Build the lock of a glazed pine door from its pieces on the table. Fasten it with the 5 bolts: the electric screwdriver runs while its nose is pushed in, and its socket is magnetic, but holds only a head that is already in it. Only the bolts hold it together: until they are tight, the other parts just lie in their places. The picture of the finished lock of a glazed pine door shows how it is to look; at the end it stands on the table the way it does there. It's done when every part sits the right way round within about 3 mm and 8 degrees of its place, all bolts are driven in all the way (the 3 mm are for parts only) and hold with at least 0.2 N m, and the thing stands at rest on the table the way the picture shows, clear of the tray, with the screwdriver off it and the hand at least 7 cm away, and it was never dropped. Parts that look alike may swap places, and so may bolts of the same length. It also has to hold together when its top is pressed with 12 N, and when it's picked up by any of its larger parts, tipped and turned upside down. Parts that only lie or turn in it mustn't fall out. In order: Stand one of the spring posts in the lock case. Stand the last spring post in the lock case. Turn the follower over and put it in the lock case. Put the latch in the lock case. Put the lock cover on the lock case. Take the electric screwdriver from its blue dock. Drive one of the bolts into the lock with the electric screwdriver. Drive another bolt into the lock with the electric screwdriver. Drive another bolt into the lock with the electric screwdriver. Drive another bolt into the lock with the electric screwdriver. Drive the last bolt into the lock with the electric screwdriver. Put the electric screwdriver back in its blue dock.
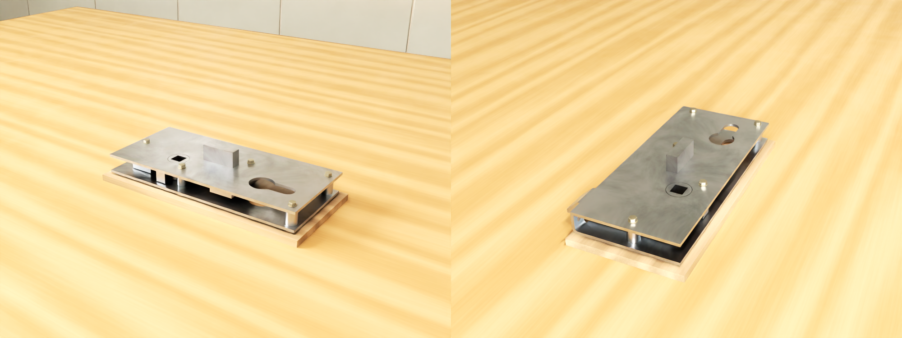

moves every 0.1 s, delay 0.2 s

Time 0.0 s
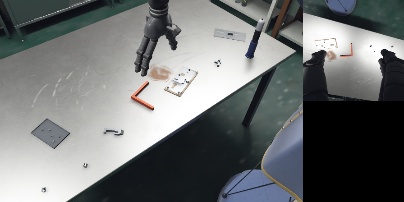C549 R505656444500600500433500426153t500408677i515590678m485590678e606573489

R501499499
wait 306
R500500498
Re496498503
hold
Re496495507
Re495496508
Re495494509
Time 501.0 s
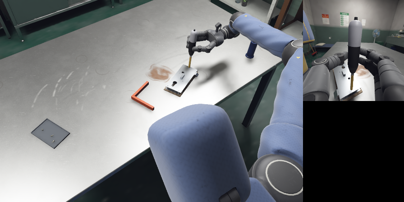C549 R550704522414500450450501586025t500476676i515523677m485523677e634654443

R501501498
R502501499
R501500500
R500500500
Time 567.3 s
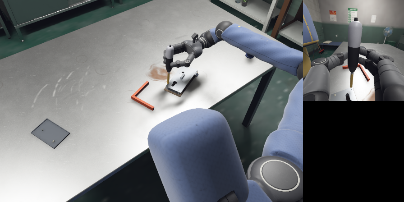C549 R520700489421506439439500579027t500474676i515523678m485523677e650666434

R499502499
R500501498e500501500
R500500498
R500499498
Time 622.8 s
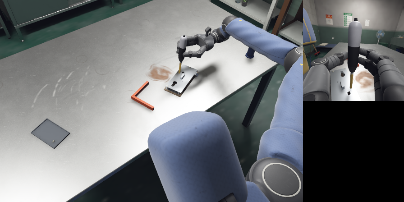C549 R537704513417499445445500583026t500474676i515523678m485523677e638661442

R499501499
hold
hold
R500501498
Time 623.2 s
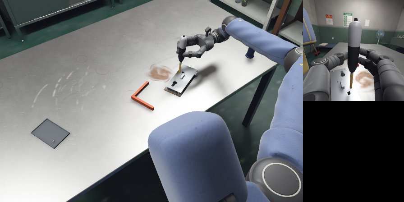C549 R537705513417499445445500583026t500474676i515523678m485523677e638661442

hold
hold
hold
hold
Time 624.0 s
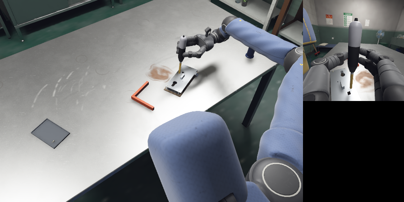C549 R537705513417499445445500583027t500476675i515524678m485524678e638661442

Ri500475490
Ri500476490
hold
hold
hold
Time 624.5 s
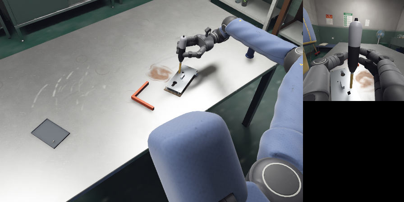C549 R537705513417499445445500583027t500475675i515524678m485524678e638661442

hold
R500496498
R500485498
R500478498
R499476498
R499483498
hold
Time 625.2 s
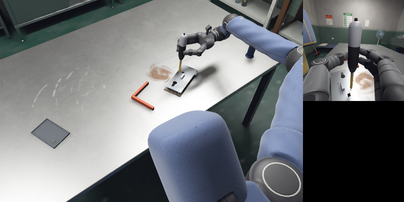C549 R538701513417500445445500583027t500475675i515524678m485524678e639660441

hold
hold
hold
hold
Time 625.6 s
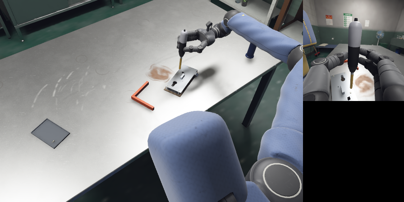C549 R537697513417500445445500583027t500475675i515524678m485524678e640658441

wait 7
Rt500527489
hold
hold
hold
hold
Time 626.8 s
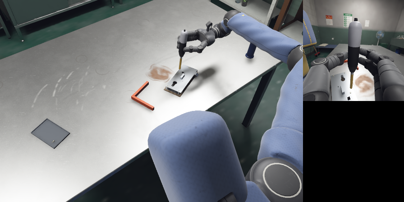C549 R538697513417500445445500583027t500475675i515523678m485523678e640658441

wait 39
Rm500476490
hold
hold
hold
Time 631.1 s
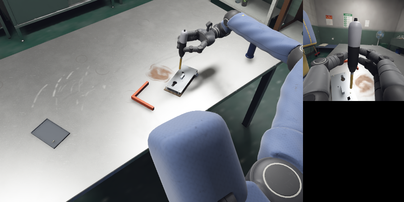C549 R538697513417500445445500583027t500474676i515523678m485523678e640658441

Rm500477491
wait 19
R497498497502500500500
R491499493508499500500
R483500487515499500500
R475501481522498500500
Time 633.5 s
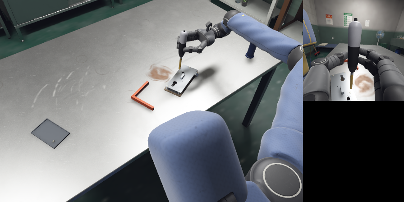C549 R537697513417501445445498583027t500474676i515523677m485523677e640658441

R470502478528497501500
R465503475532495501500
R462504473534493500500i500477491
R460503472535491500500
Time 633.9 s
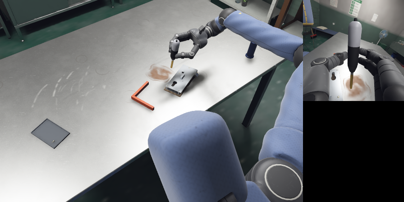C549 R526700505419519445442469575027t500474676i515523677m485523677e643653439

R460504471536489499500
R462505471535487499500e485460503
R462504470534484498500
R461504470532482497500
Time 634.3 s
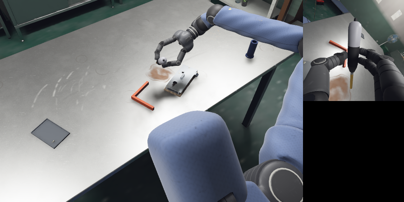C549 R511703495425543449434440547027t500474676i515523677m485523677e642640438

R460505470531481496500e468461505
R460504471530480496500
R459503471529478495500e458469508
R460504471527476494500
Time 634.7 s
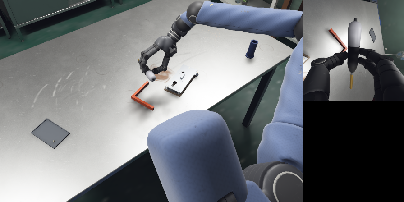C549 R492708481441570460427432489027t500474676i515523677m485523677e632622440

R459506470525474493500
R459506470523474492500e438469507
R459505470522473491500e435476507
R460506470520472490500e433487508
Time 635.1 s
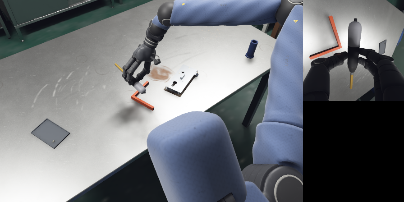C549 R478711470457586471434448446027t500474676i515523677m485523677e612607443

R461506471519471489500e430497508
R463506472516473489500e429497504
R465505474513474489500
R467505475511475488500
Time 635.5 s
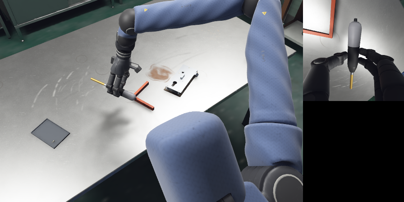C549 R459715457482598488465482408027t500474676i515523677m485523677e583601445

R467505476510476488500
R468504477509477488500t500528488e423482476
R470504478507478487500
R470504477506478487500
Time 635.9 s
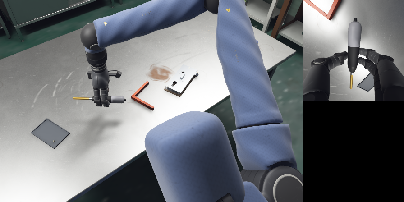C549 R447718448499600499496499400027t500474676i515523677m485523677e551593441

R469505477505478486500
R471505479504479486500e426495461
R471504479503479487500
R475503481503482488500
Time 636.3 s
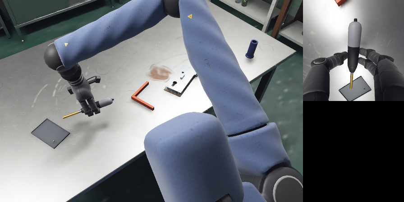C549 R433721438519597512533505406027t500474676i515523677m485523677e519588427

R480506485503485490500
R487508490502490493500
R493508495501495497500
R498504498
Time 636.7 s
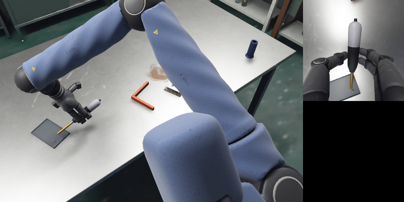C549 R424724432530593521555501416027t500474676i515523677m485523677e494587411

hold
hold
hold
hold
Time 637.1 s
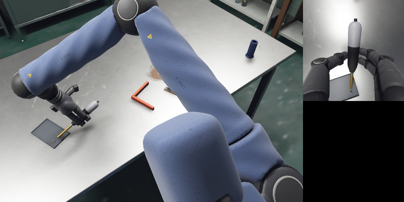C549 R423726431532592523558500419027t500474676i515523677m485523677e490589408

hold
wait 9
R500498499500500499500
hold
hold
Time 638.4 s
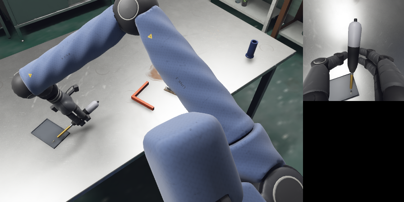C549 R423726431531592523558500419027t500474676i515523677m485523677e490589409

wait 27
R497499497
R495501495
R494502494
R494502494
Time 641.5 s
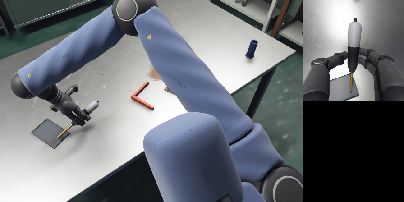C549 R423726431532592523558500419027t500474676i515523677m485523677e489590408

R496501496
hold
hold
hold
